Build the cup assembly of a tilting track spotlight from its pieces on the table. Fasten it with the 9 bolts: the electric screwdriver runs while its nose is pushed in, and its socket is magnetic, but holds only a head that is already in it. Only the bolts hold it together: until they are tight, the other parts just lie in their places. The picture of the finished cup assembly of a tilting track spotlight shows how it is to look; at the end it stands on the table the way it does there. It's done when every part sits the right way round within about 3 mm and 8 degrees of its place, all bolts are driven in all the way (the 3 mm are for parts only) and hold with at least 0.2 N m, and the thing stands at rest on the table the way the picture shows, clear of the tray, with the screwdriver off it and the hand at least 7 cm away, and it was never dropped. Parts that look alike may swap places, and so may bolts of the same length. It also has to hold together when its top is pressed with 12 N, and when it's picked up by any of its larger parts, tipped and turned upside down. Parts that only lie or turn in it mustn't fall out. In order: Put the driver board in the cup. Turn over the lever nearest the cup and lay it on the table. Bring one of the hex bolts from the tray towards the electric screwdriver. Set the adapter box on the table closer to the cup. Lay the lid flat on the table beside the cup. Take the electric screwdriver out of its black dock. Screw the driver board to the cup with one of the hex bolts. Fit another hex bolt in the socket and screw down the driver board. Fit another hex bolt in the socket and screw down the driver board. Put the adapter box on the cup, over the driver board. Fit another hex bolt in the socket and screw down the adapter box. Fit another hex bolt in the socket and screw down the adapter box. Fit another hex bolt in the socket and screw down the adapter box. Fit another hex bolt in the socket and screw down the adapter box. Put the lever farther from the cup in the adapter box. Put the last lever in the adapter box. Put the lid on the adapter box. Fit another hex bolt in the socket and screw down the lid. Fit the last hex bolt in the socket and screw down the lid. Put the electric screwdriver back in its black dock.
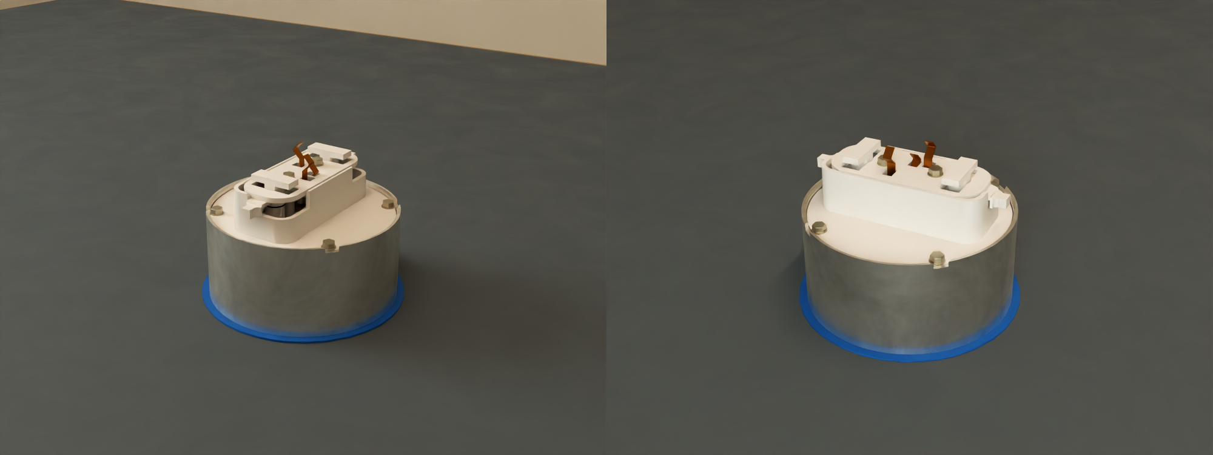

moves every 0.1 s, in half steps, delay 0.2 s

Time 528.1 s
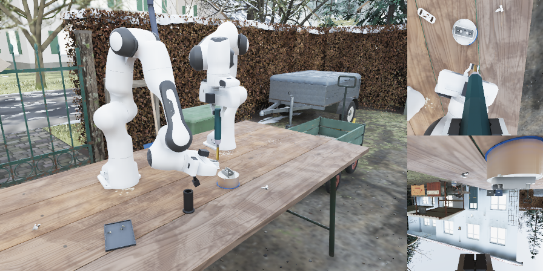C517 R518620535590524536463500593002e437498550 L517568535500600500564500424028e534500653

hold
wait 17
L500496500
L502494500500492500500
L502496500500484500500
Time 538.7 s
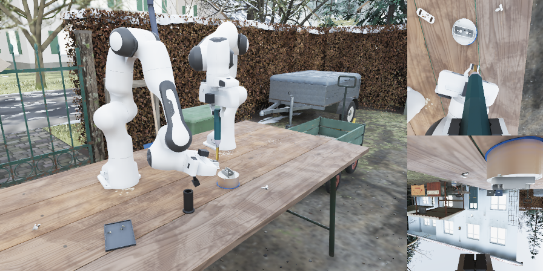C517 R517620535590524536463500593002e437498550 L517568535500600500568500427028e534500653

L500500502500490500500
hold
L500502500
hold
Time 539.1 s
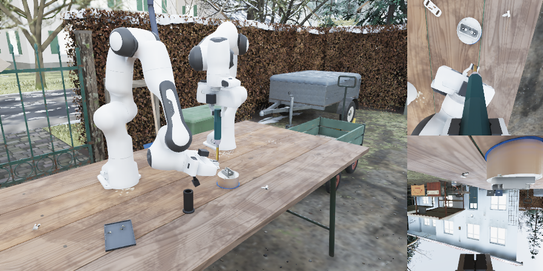C517 R517620535590524536463500593002e437498550 L517568535500600500575500434028e534500653

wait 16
L500500498
L500498496
L500500496
L500500496
L498500496
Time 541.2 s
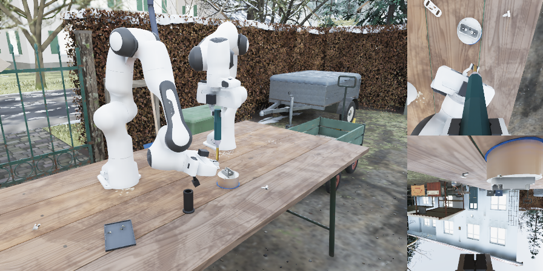C517 R517620535590524536463500593002e437498550 L517568535500600500575500434028e534500652

hold
hold
L500500502
hold
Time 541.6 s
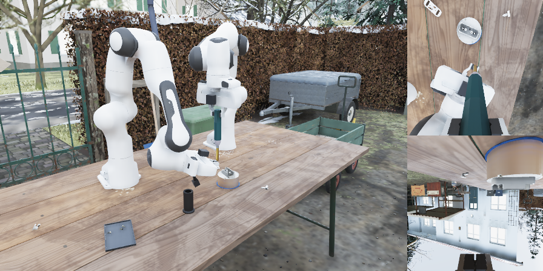C517 R517620535590524536463500593002e437498550 L517569534500600501575500434028e534501652

L500500502
hold
hold
hold
hold
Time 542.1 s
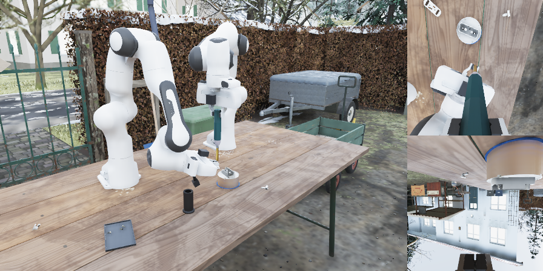C517 R517620535590524536463500593002e437498550 L517569535500600500575500434028e534500652

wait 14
L500496500
L500496500500506500500
L500498498498516500500
L500500498498520500500
L500498500498520500500
L500498500498520500500
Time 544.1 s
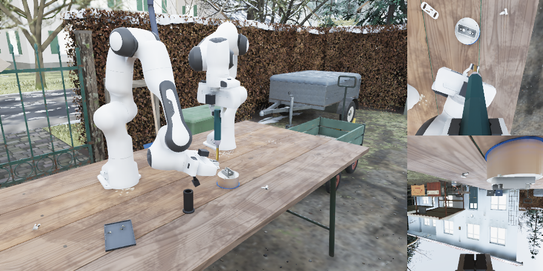C517 R517620535590524536463500593002e437498550 L517569535500600500569500427028e534500652

L500496500498520502500
L500498500498520502500
L498498500498520500500
L498500498498514500500
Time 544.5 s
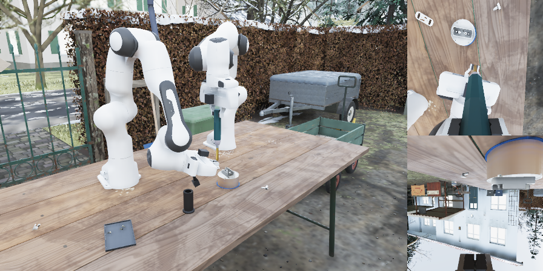C517 R517620535590524536463500593002e437498550 L517568535500600500556500417028e534500653

hold
L502502500
hold
hold
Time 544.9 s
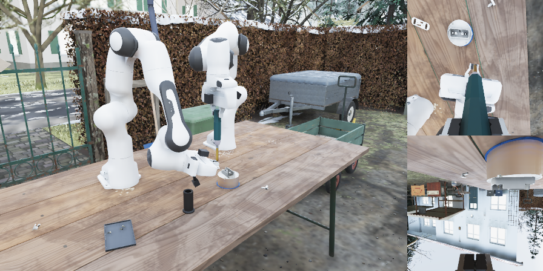C517 R517620535590524536463500593002e437498550 L517569535500600499551499414028e534500653

L500502500
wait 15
L500500500
L500496502
L502494504
L502496504
L502500502
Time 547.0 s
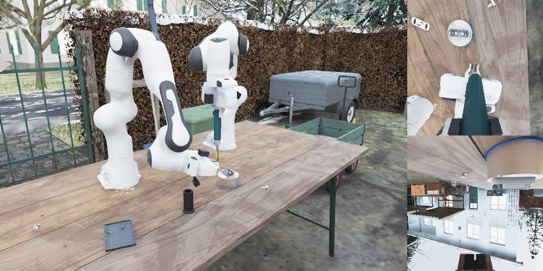C517 R518620535590524536463500593002e437498550 L517568535500600499551499414028e534500654

hold
L500502500
hold
hold
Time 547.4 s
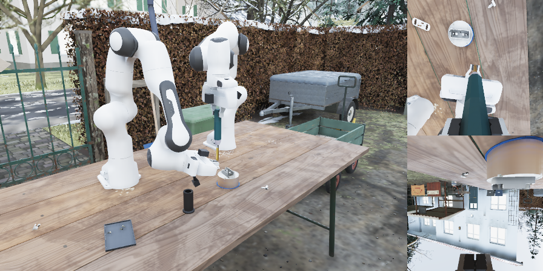C517 R517620535590524536463500593002e437498550 L517569535500600499551499414028e534500654

L500500500
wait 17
L500498500
L500496500
L500492500
L498488498500500502500
L500484496
R500500500 L502482494502500504500
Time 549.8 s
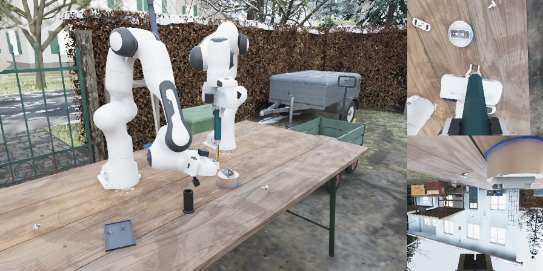C517 R517620535590524536463500593002e437498550 L517568535499600499551499414028e534500654

L502482494502500504500
L500486494502500504500
hold
L500496498500500502500
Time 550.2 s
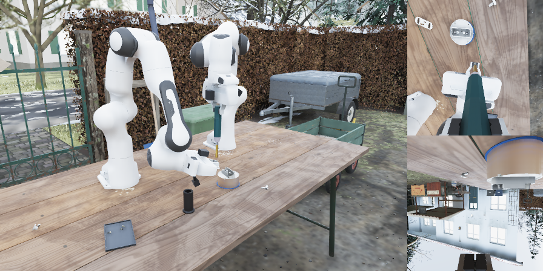C517 R517620535590524536463500593002e437498550 L517564534496600500551502414028e535500653

hold
hold
hold
hold
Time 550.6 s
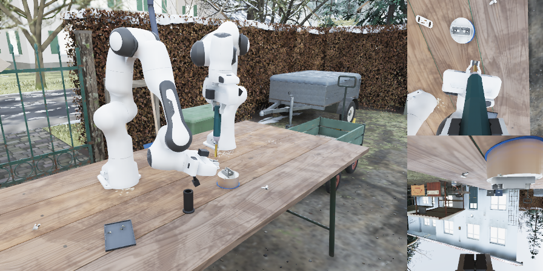C517 R517620535590524536463500593002e437498550 L517564534495600500551502414028e535500652

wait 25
L504502502500496500500
L506504504500490500500
L508508506500486500500
L508510506500484500500
L508512504500486500500
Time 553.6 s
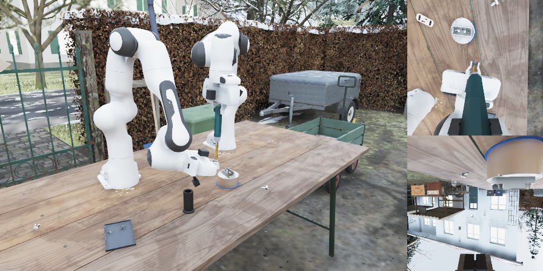C517 R517620535590524536463500593002e437498550 L518565535496600500557502418028e535500653

L506508502
L502504500500498500500
L500502498
L498502498
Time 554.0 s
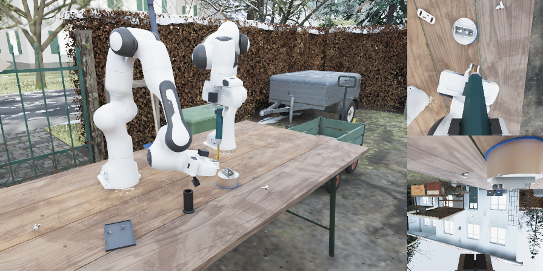C517 R517620535590524536463500593002e437498550 L519567535496600499562502421028e535499654

L498502500
L500502500
hold
L502500500
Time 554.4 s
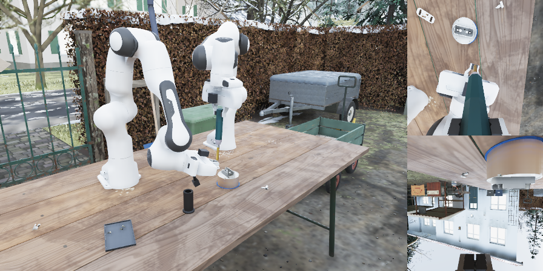C517 R517620535590524536463500593002e437498550 L519568535496600499562502421028e535500654

hold
L500500500
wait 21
L500498502
L498496504
L498498504
hold
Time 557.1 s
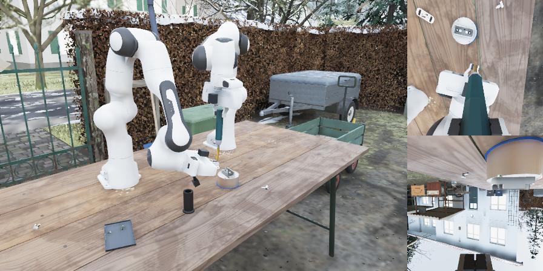C517 R517620535590524536463500593002e437498550 L519568535496600499562502422028e535499654

hold
L500500500
L500500498
L502500498
L502500498
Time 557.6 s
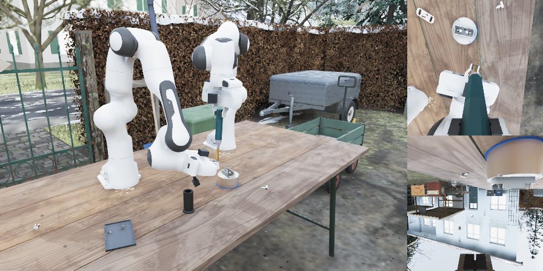C517 R517620535590524536463500593002e437498550 L519569536496600499562502422028e535499654

hold
hold
hold
hold
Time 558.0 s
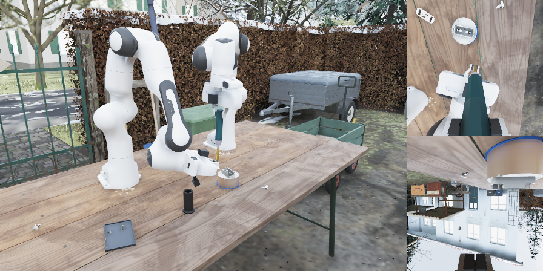C517 R517620535590524536463500593002e437498550 L519569535495600499562502422028e535500654

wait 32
R500502500500500500514
R500502500500500500508
L500498500
hold
hold
L500496500
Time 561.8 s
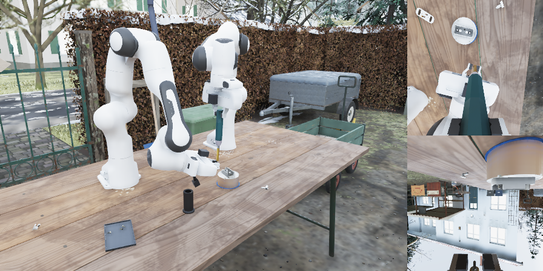C517 R517620535590524536463500593009e437498550 L519569535496600499562502422028e535500654

R498498500 L500494504
R490496495 L500492508
R481494489500500502505 L501496518
R465492478498500506500 L502508534500500498500
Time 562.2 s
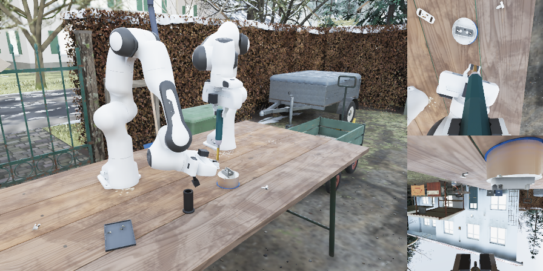C517 R517619535590524536463500593009e436498550 L519568536496600499562502422028e535499655

R448488467495500514500 L503520552
R431488456495500522497 L500534570500500496500
R419492447492500528500 L501542578
R412498438490502533500 L499550578
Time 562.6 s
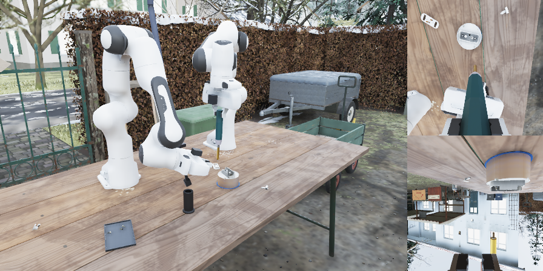C517 R506617528587533536463498593014e425494550 L520573547497600499562501422028e534495664

R412500430490502537500 L502554570502500498500
R414502429488502537500e429494510 L503556554502500496500
R416504429488502537500 L504554534
R416512431488502539500 L503546516
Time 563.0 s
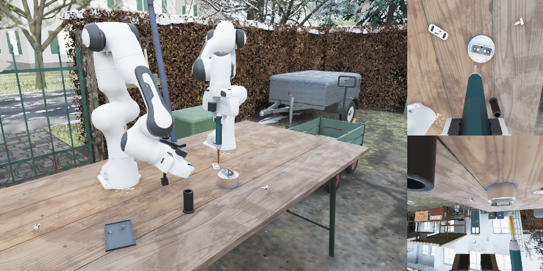C517 R487617514577556531465496593011e409492552 L520585561499600499562499422028e533493674

R416518431488504539500 L504534504
R416520433488504537500 L502524500
R416522433488504537500 L502514498
R416530435488504537500
